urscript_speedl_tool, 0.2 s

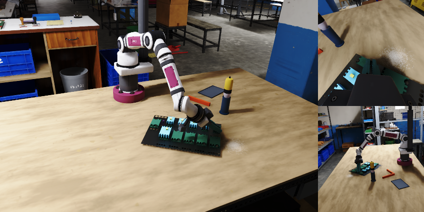R 263 587 909, 69 64 33, 23 23 -95, 6. Camera 621, 1 47 88, 100 -2 0

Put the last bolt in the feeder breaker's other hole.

speedl(in_tool([0.001, 0.000, -0.001, 0.03, 0.02, 0.02]), a=5)
rq_move(191)
